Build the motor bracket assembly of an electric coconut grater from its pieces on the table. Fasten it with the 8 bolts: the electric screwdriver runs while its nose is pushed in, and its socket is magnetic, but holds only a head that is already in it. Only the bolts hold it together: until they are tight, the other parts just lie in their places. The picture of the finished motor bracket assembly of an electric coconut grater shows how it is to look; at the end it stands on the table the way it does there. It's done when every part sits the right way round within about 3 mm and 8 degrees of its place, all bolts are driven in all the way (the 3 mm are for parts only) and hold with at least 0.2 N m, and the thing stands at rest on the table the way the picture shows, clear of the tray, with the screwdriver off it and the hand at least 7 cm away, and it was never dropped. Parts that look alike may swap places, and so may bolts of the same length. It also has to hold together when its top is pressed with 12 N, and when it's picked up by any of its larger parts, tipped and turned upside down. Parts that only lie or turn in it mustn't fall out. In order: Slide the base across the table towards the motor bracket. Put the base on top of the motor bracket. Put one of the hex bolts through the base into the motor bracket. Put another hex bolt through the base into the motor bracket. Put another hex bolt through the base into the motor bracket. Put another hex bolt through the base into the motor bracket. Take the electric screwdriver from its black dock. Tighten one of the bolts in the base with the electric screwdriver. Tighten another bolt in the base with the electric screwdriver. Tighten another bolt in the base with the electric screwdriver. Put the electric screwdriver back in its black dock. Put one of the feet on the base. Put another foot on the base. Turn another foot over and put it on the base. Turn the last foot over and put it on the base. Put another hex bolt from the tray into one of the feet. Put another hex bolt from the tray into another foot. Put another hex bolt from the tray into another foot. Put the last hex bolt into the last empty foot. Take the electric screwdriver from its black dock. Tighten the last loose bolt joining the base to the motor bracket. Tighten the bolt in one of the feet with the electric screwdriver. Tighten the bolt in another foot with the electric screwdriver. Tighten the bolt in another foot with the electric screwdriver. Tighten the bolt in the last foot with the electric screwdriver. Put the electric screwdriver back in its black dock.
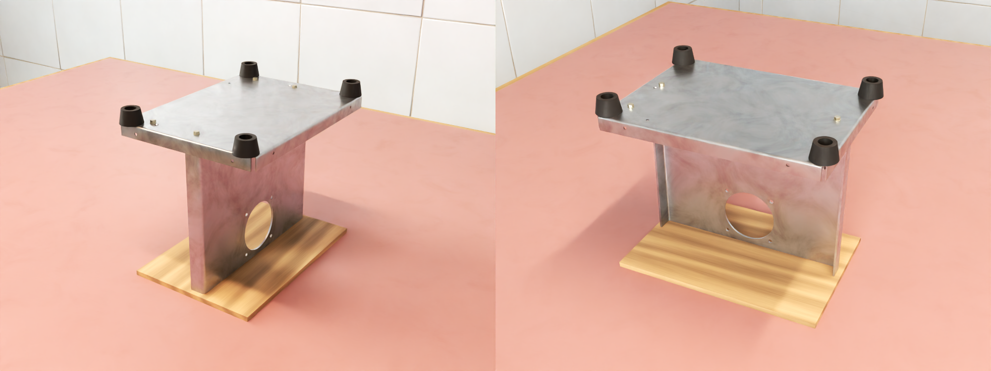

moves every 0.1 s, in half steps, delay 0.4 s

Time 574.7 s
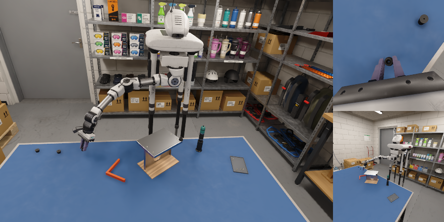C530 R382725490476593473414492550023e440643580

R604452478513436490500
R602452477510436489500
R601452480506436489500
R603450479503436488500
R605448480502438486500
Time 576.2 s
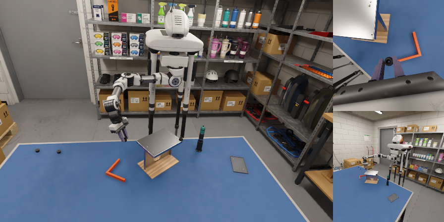C530 R458689474536593494463508407023e443631569

R514496498495482494500
R506498499498490496500
hold
hold
hold
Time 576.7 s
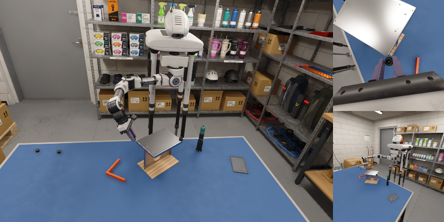C530 R468685473547589499494502400023e445635564

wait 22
R502500499
R508502498
R515504500
R524508500
R526508499
R523510498
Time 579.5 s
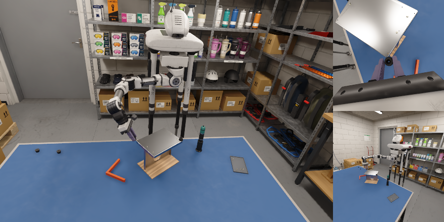C530 R469685472547588499495501400023e445635564

R515508500
hold
hold
hold
hold
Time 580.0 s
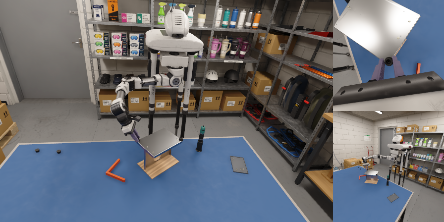C530 R474687472547588499495501400023e445636564

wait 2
R502500499
R502502499
R502504499
R500508500
R500508500
R500500500
R500498500
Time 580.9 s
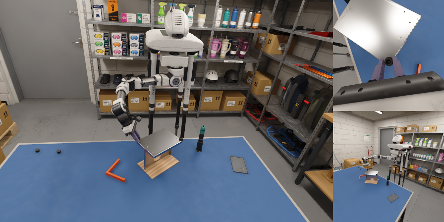C530 R475688472547588499495501400023e445637564

hold
hold
hold
hold
hold
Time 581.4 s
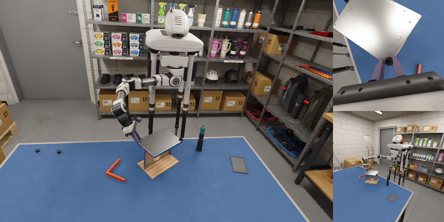C530 R475688472547588499495501400023e445637564

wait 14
R500498500500500500515
hold
hold
hold
hold
hold
hold
hold
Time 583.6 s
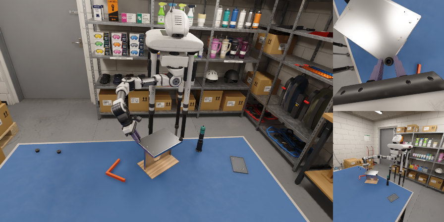C530 R475688472547588499495501400038e445637564

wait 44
R500494500
R499482498
R499468498
R501454502
R504452503
R501458502
R500474500
R499488498
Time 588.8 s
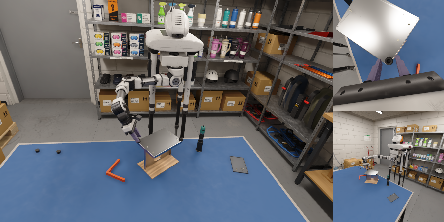C530 R475683472547588499495501400038e445634563

hold
hold
hold
hold
hold
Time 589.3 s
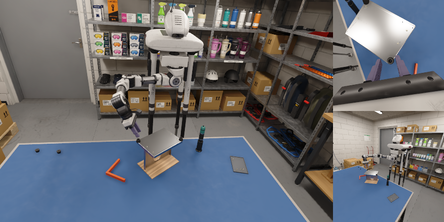C530 R475676472547588499495501400038e445631563

B500498500
B499495500
R500500500 B498490500
B498486500
B497481501
B496477501
B495472501
B495469500
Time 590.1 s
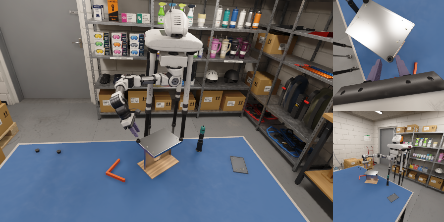C530 R472676472547588499495501400038e442631564

B495465500
B494462501
B494459501
B493458501
B493456501
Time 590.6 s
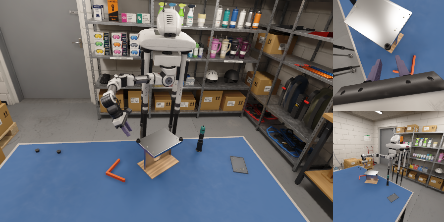C530 R458676473547588499496501400038e428631564

B492454501
B493452501
B492452501
B492452501
B492453501
